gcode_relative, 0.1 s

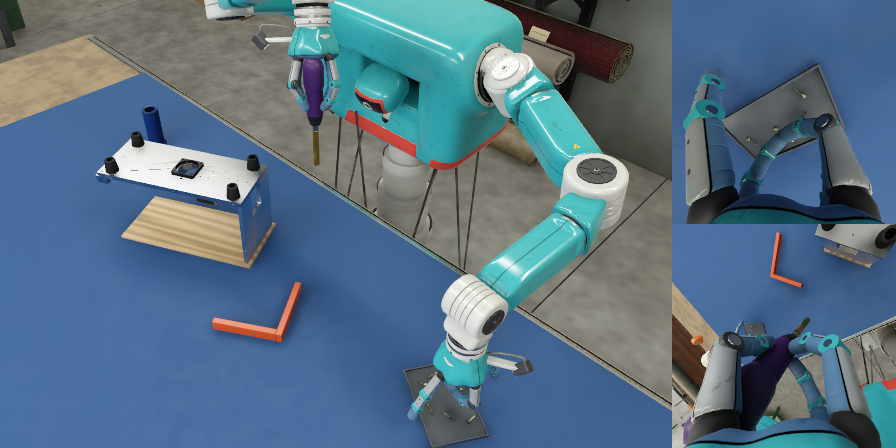R 425 117 358, 29 33 -90, -95 1 -30, 24, tips 0 -22 121, 16 0 118, 0 15 119, -21 0 120. L 512 531 38, -1 0 -100, 29 96 0, 0, tips 0 5 110, 80 0 120, 0 -6 111, -80 0 120. Base. Camera 1054 800 910, -53 -53 -66, -71 70 1

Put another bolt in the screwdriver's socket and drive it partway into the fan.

T1 G91 G1 X0.0 Y0.0 Z0.0 A0.0 B0.0 C0.0 S8.9
